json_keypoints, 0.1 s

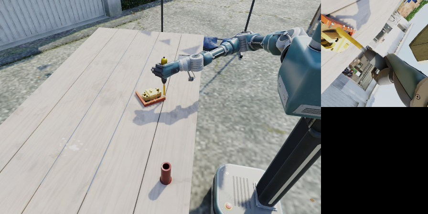R 645 -216 947, 93 -36 -8, 34 93 -15, 0, tips 13 46 122, 17 53 124, 6 40 73, -10 39 71, -23 38 69. Base. Camera 422 677 1538, 15 -71 -69, -98 -20 -1
{"arm": {"points": [533.5, -172.9, 956.5, 641.8, -225.0, 948.2, 648.6, -206.4, 945.2], "thumb": [12.5, 46.1, 121.7], "index": [16.8, 53.1, 124.3], "middle": [6.2, 39.8, 73.1], "ring": [-10.0, 39.4, 71.4], "little": [-22.5, 37.6, 68.8]}, "base": [0.0, 0.0, 0.000]}

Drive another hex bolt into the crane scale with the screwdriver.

{"arm": {"points": [534.3, -173.0, 954.9, 642.5, -225.1, 945.8, 649.4, -206.3, 942.8], "thumb": [18.9, 72.9, 106.8], "index": [22.9, 24.9, 107.7], "middle": [6.3, 40.1, 69.6], "ring": [-10.4, 40.1, 66.8], "little": [-20.9, 39.2, 59.7]}, "base": [-0.1, 0.0, 0.000]}
